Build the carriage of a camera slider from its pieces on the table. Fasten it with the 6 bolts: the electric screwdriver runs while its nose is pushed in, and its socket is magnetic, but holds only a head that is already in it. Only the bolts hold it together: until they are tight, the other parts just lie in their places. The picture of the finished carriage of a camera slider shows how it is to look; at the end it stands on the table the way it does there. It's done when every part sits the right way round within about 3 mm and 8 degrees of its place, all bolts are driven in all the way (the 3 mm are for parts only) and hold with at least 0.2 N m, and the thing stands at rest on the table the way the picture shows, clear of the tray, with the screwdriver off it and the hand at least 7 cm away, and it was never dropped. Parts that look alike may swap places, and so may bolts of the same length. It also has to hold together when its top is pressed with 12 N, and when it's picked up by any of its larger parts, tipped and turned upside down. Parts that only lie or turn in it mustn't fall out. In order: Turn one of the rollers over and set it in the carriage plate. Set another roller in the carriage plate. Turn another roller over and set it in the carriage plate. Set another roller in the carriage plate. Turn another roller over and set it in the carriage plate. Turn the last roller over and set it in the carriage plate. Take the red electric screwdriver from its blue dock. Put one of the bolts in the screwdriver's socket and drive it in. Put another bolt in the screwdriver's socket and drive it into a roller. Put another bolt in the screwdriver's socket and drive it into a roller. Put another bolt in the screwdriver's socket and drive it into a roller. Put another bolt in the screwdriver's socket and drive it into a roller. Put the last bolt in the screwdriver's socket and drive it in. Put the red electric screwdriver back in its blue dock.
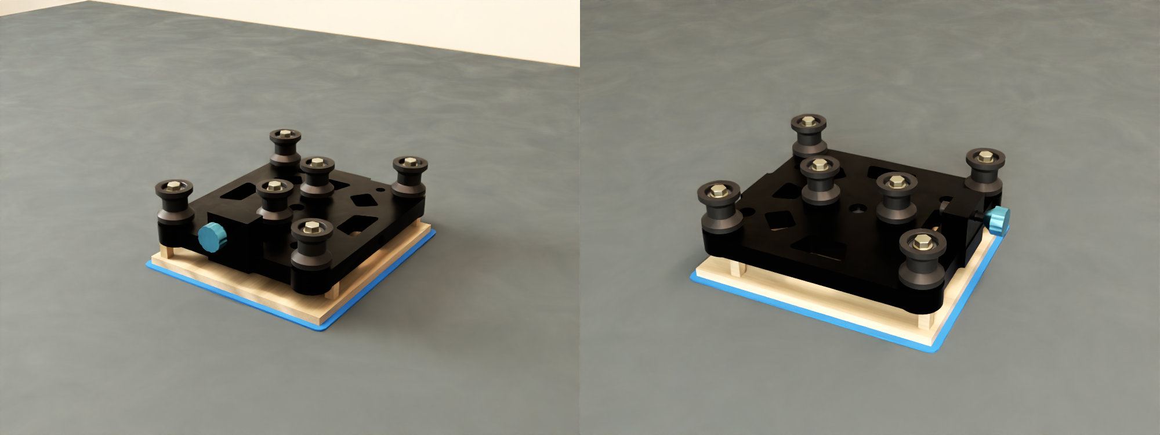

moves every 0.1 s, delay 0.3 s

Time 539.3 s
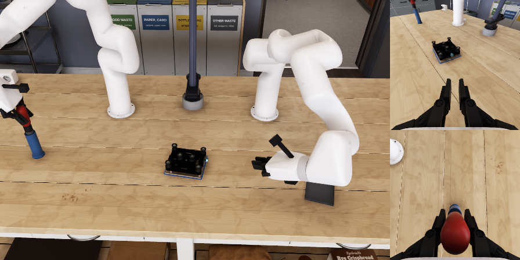C539 R343691499549587498497500400037e396599556 L549703451430543558563499577014e576628506

hold
R500493500
R500482500
R499470500
R500464501
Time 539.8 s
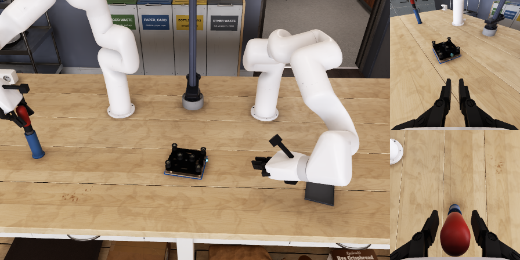C539 R343691500550587498497500400060e396599556 L549703451430543558563499577014e576628506

R500465500
R500470500
R500477500
R500484500
R500492500
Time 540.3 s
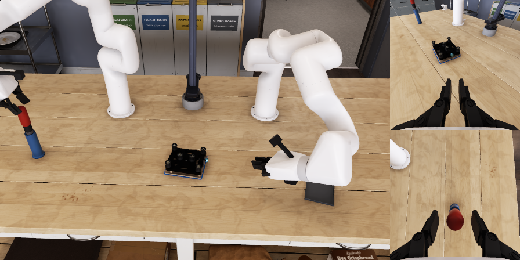C539 R343675500549587498497499400059e398598560 L549703451430543558563499577014e576628506

hold
R500500500
hold
hold
hold
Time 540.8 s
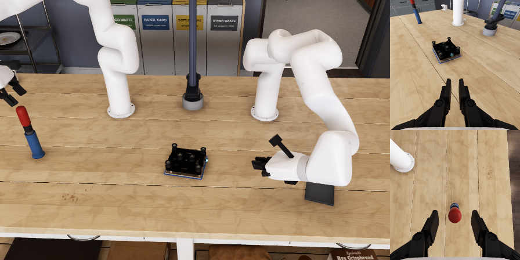C539 R343669500549587498497499400059e398598560 L549703451430543558563499577014e576628506

hold
hold
hold
hold
hold
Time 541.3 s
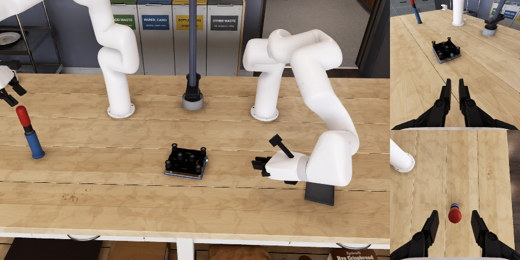C539 R343669499549587498497499400059e398598560 L549703451430543558563499577014e576628506

hold
hold
hold
hold
hold
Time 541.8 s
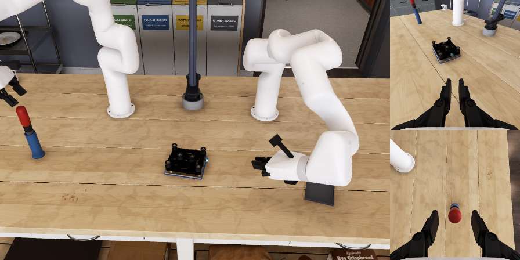C539 R343669499549587498497499400059e398598560 L549703451430543558563499577014e576628506

done
